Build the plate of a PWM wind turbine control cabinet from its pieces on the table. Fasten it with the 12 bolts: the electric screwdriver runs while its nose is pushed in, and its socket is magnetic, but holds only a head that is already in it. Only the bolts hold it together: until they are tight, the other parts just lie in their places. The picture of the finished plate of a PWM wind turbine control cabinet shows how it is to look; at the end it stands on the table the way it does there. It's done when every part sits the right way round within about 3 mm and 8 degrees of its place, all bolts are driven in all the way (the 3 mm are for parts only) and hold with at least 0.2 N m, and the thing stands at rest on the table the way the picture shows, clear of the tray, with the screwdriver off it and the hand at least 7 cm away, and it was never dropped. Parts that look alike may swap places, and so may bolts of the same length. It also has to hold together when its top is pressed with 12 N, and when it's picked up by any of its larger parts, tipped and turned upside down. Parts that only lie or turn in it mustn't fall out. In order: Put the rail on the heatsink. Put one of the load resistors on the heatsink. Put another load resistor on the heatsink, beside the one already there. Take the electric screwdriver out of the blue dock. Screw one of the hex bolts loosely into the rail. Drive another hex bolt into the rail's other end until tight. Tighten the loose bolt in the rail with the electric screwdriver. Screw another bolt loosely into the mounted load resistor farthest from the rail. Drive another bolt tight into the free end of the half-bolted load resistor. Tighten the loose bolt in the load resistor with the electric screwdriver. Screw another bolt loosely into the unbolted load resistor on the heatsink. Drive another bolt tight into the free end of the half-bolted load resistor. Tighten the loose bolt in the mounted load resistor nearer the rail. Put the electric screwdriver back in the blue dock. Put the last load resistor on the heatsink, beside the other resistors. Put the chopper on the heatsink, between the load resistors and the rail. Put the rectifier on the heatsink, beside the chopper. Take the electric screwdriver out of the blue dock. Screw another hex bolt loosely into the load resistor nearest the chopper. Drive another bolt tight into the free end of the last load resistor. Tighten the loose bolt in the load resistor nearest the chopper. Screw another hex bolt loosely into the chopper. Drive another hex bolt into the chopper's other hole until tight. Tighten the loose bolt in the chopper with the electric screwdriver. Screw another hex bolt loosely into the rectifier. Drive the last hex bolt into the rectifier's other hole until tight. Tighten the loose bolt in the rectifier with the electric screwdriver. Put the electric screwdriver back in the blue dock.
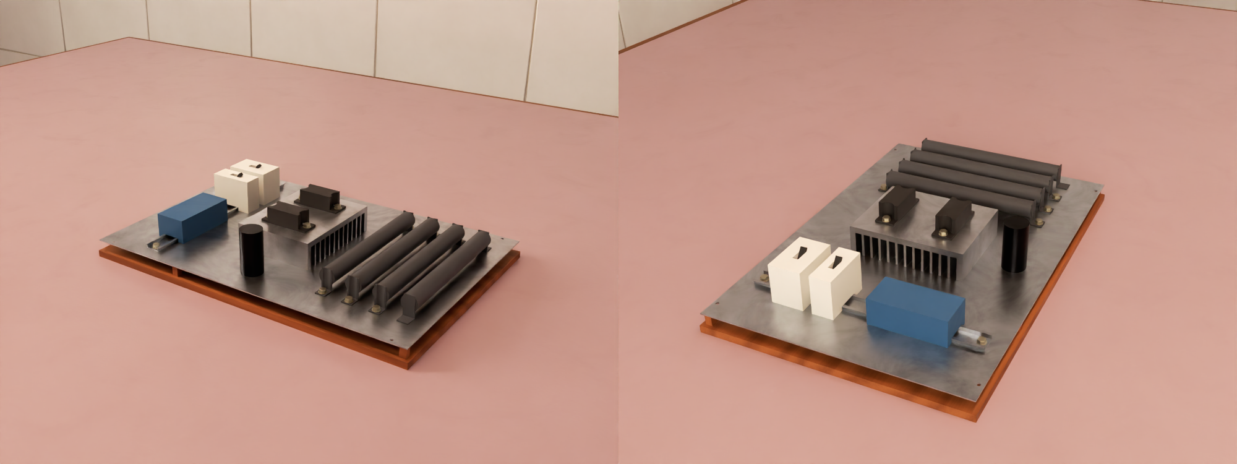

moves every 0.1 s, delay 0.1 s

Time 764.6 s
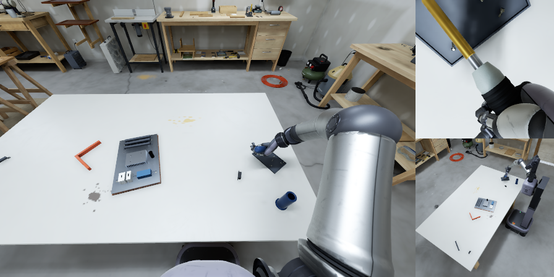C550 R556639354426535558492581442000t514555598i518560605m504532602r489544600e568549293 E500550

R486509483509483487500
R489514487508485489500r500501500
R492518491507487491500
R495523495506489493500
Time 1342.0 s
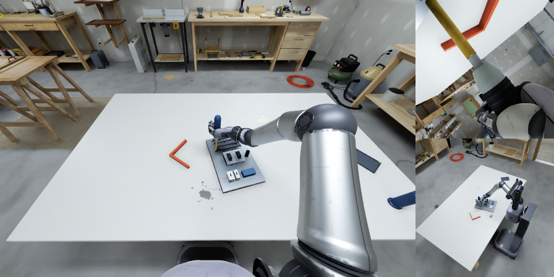C550 R510623373463508592409518462000t514555598i517560605m504532602r489549602e557553299 E500550

R499499499
R498501499
R498502499
R499503499
R500503499
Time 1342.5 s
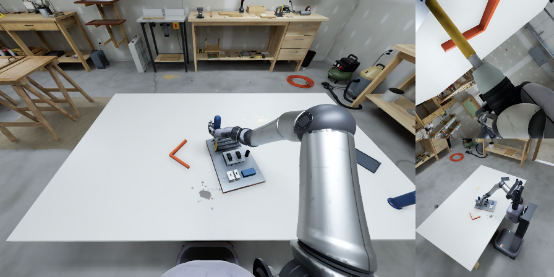C550 R509624373463508592409518462000t514555599i517560605m504532602r489549602e557553299 E500550

R500502499i500494499
R500501499
hold
hold
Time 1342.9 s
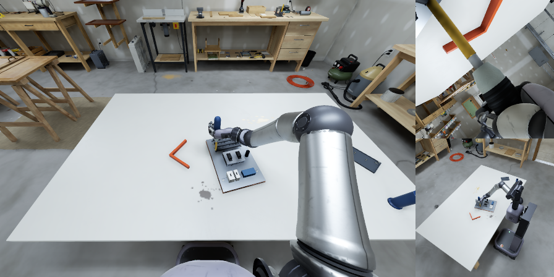C550 R510625373463508592409518462000t514555599i517560605m504532602r489549602e557554300 E500550

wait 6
R499499499
R500500499
hold
R500501499
hold
